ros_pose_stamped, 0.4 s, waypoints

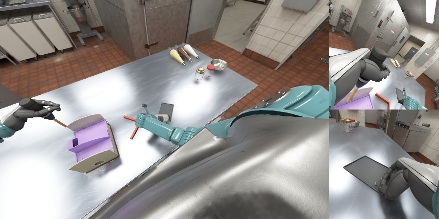R 429 -269 -2, 40 -30 -87, -60 -80 0, 0, tips 19 40 105, 19 54 106, 6 44 65. L 558 145 322, -30 -93 -22, -94 32 -7, 0, tips 15 -44 122, 21 -47 124, 5 -40 121. Base. Head -36 55. Camera 103 -43 665, 46 -34 -82, -59 -80 0
right_pose: {position: {x: 0.4289, y: -0.2690, z: -0.0020}, orientation: {x: 0.916, y: -0.306, z: 0.246, w: 0.082}}
right_gripper: {position: 0.0000}
right_thumb: {thumb_x: 0.0187, thumb_y: 0.0400, thumb_z: 0.1048}
right_index: {index_x: 0.0191, index_y: 0.0538, index_z: 0.1061}
right_middle: {middle_x: 0.0063, middle_y: 0.0445, middle_z: 0.0646}
left_pose: {position: {x: 0.5582, y: 0.1450, z: 0.3220}, orientation: {x: 0.437, y: -0.648, z: 0.383, w: 0.492}}
left_gripper: {position: 0.0000}
left_thumb: {thumb_x: 0.0148, thumb_y: -0.0438, thumb_z: 0.1219}
left_index: {index_x: 0.0212, index_y: -0.0472, index_z: 0.1245}
left_middle: {middle_x: 0.0048, middle_y: -0.0397, middle_z: 0.1213}
base: {forward: 0.0000, left: 0.0000, turn_left: 0.000}
head: {pan: -0.636, tilt: 0.958}

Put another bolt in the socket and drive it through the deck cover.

right_pose: {position: {x: 0.4276, y: -0.2687, z: -0.0009}, orientation: {x: 0.915, y: -0.310, z: 0.246, w: 0.083}}
right_thumb: {thumb_x: 0.0177, thumb_y: 0.0419, thumb_z: 0.1048}
right_index: {index_x: 0.0191, index_y: 0.0534, index_z: 0.1068}
right_middle: {middle_x: 0.0063, middle_y: 0.0443, middle_z: 0.0648}
left_pose: {position: {x: 0.5585, y: 0.1449, z: 0.3225}, orientation: {x: 0.439, y: -0.650, z: 0.381, w: 0.490}}
left_thumb: {thumb_x: 0.0278, thumb_y: -0.0746, thumb_z: 0.1041}
left_index: {index_x: 0.0173, index_y: -0.0137, index_z: 0.1007}
left_middle: {middle_x: 0.0052, middle_y: -0.0334, middle_z: 0.1171}
base: {forward: -0.0002, left: 0.0000, turn_left: 0.000}
